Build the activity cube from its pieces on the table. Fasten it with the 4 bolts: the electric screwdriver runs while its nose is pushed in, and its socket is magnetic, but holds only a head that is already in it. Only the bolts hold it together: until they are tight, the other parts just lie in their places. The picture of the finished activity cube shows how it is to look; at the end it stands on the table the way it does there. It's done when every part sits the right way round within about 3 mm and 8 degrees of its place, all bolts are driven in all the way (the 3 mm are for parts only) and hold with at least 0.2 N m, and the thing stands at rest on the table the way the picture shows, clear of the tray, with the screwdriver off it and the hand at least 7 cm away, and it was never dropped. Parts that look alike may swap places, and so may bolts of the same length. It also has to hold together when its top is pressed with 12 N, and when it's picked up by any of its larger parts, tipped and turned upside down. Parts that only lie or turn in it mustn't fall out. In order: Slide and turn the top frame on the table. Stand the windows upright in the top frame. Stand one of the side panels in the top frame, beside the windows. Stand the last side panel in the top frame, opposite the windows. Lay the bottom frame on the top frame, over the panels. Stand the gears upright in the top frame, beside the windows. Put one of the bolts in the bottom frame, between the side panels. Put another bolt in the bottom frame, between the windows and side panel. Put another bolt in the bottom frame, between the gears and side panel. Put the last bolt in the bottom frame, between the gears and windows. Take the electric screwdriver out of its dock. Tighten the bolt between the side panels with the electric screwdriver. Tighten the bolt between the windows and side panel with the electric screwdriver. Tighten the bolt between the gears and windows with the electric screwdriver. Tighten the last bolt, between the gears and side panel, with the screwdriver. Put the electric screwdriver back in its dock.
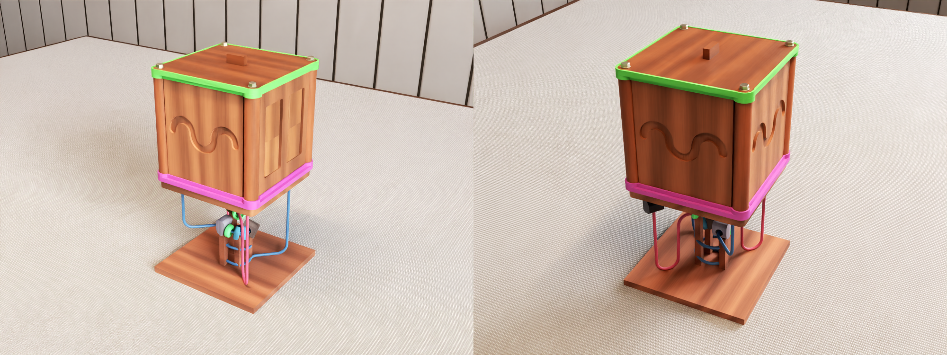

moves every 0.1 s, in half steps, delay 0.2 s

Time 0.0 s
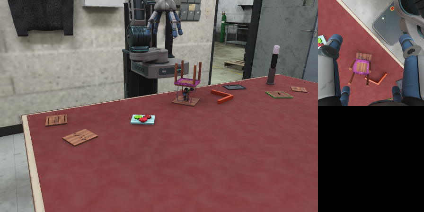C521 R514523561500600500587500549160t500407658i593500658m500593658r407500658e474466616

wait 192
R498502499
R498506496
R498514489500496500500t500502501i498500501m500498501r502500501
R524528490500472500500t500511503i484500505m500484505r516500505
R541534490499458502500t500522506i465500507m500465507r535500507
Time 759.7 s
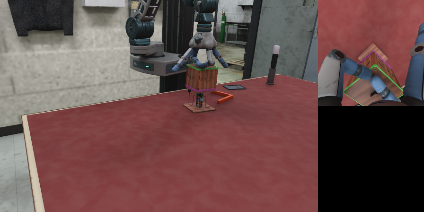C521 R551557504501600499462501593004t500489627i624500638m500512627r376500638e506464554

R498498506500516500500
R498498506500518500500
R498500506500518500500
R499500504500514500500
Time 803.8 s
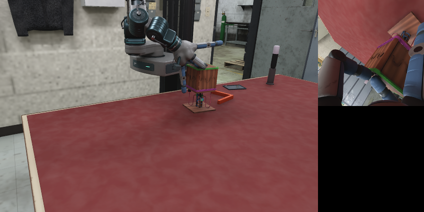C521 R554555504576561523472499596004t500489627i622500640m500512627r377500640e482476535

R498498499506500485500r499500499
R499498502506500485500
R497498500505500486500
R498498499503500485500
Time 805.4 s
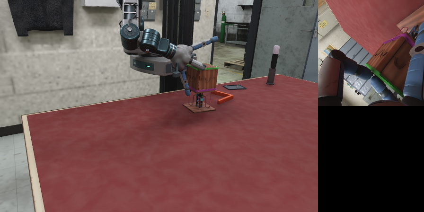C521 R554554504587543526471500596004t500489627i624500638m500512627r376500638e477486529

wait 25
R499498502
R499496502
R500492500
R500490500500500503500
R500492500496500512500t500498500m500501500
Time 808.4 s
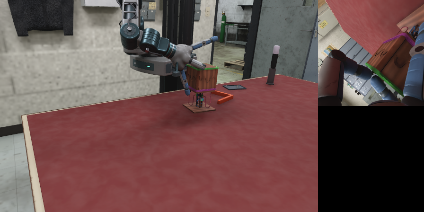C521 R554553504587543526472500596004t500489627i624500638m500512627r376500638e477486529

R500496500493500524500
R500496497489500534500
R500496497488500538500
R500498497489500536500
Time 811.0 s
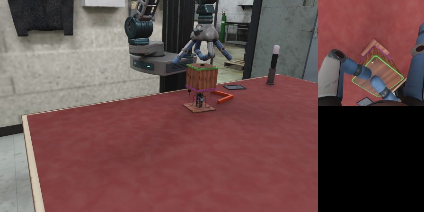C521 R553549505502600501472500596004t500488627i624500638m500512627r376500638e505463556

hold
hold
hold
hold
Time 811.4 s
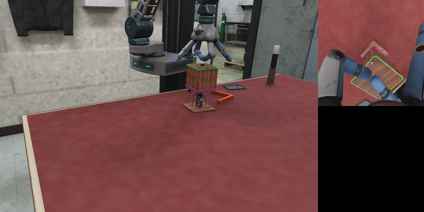C521 R553550505500600500472500596004t500488627i624500638m500512627r376500638e505463556

hold
hold
R500500500
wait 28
R498502499
R495508497502496501500
R490514493502492501500
R485522490500490500500
R481526489500488500500
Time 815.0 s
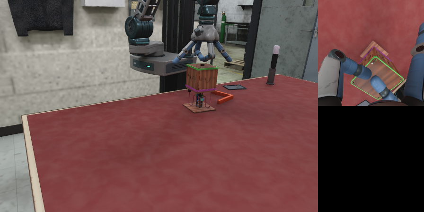C521 R553550505500600500471500596004t500488627i624500638m500512627r376500638e506463556

R484524491500490500500
R492516494
R497510498
R500506500
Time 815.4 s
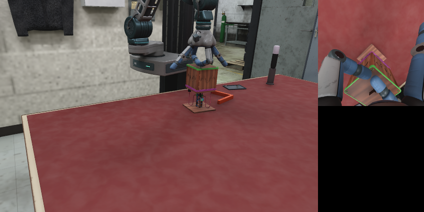C521 R549555503500600500463499593004t500488627i624500638m500512627r376500638e505464554

R500504500
hold
hold
hold
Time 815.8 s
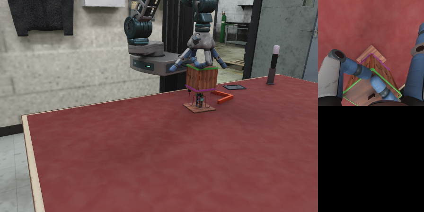C521 R549557503500600500463500593004t500488627i624500638m500512627r376500638e505465553

hold
hold
R499498502500498500500
hold
R500498500
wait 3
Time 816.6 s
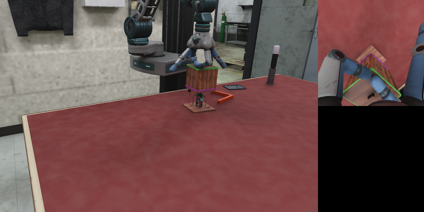C521 R549557503500600500462500593004t500488627i624500638m500512627r376500638e505465554

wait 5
R499500502500502500500
R500500503
R499500504500502500500
R501500506500504500500
R501500506500504500500
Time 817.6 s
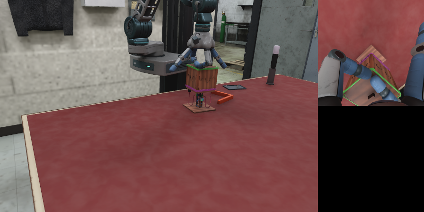C521 R549557503500600500463500593004t500488627i624500638m500512627r376500638e505465554

R501500506500504500500
R500500507500508500500
R500500507500514500500
R500498507500516500500
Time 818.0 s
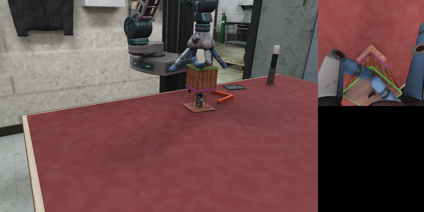C521 R549557504500600500466500594004t500488627i624500638m500512627r376500638e505464554

R501498506500516500500
R501500506500512500500
R499500504500510500500
hold
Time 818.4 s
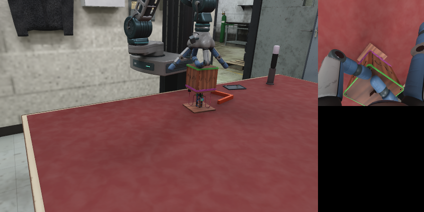C521 R549557505500600500476500597004t500488627i624500638m500512627r376500638e505464555

hold
hold
hold
Re508492503
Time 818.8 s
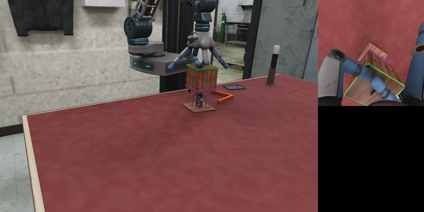C521 R549557506500600500481500598004t500488627i624500638m500512627r376500638e505463555

hold
R503500500
R500498497
R500494497
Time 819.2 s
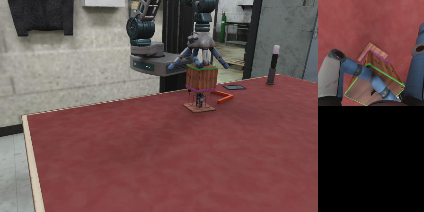C521 R550557506500600500480500598004t500488627i624500638m500512627r376500638e506462556

R503490500
R502484501
R504480505
R509476509
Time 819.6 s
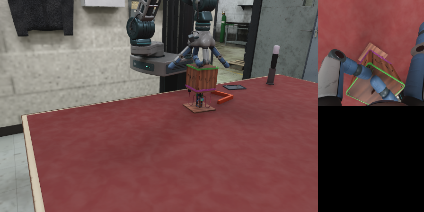C521 R550555506500600500480500598004t500488627i624500638m500512627r376500638e506462556

R511478512
R509482511
R507488507
hold
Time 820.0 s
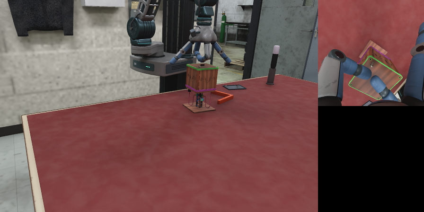C521 R551551507500600500481500598004t500488627i624500638m500512627r376500638e505461557

hold
hold
hold
hold
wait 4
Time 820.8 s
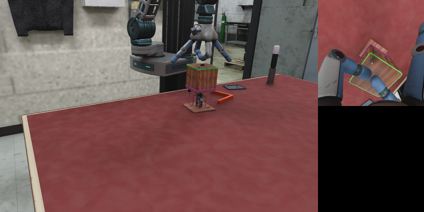C521 R552550508500600500480500598004t500488627i624500638m500512627r376500638e505461558

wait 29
R497504498500496500500
R493510495500488500500
R489518492500480500500
R486522488498474499500
R486522488498474499500
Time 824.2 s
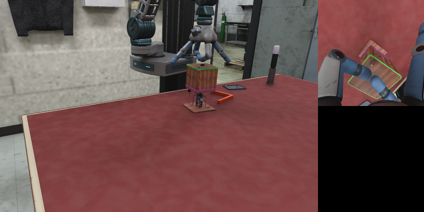C521 R551551507500600500477500597004t500488627i624500638m500512627r376500638e505461558

R488520489498480499500
R492516494500488500500
R497512498
R500508500
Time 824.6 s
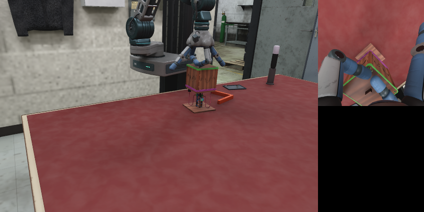C521 R548556505500600500459500591004t500488627i624500638m500512627r376500638e505462556

hold
R499502502
hold
hold
R500500500
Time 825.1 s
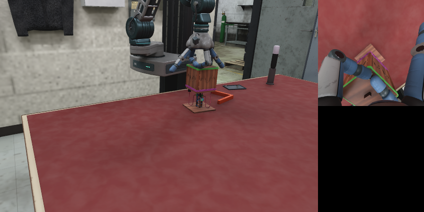C521 R548557505500600500458500591004t500488627i624500638m500512627r376500638e505463555

hold
Rt500503500m500497500
Rt500505500m500495500
Rt500505500
Rt500501500m500499500
Rt500500499i498500502m500499500r501500501
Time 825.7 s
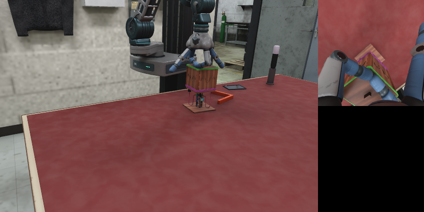C521 R548557505500600500458500591000t500492627i624500638m500509627r376500638e505463555

hold
Rt500501500i498500502r502500501
Rr501500501
Rr502500502
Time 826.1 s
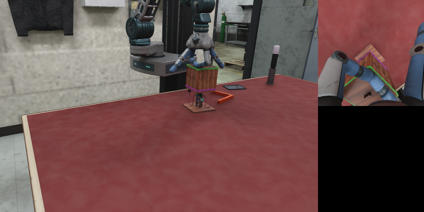C521 R548557505500600500458500591000t500492627i623500640m500507627r377500639e505463555

Rr502500502
Rm500499499
Rr500500499
R500500500500502500500r499500499
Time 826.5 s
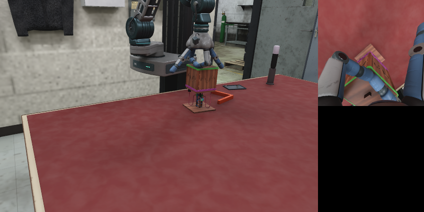C521 R548557505500600500458500591000t500493627i622500640m500507628r379500641e505463555

R502500501500506500500r501500500
R503500502500514500500r501500501
R505500503500522500500
R507500505500524500500
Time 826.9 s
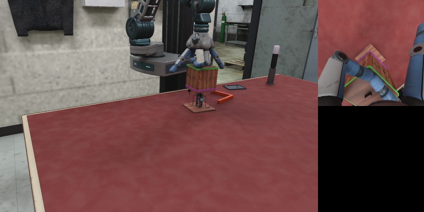C521 R548557505500600500460500592000t500493628i622500640m500508627r379500641e505463555

R505500503500520500500
R503500502500514500500
hold
hold
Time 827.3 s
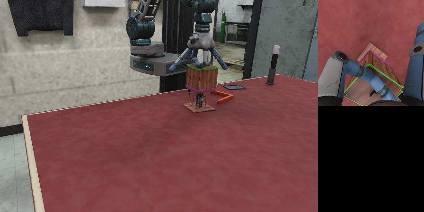C521 R550557506500600500475500597000t500493627i622500640m500507627r380500642e506463556

hold
hold
hold
Rt500499500i501500499m500501500r499500499
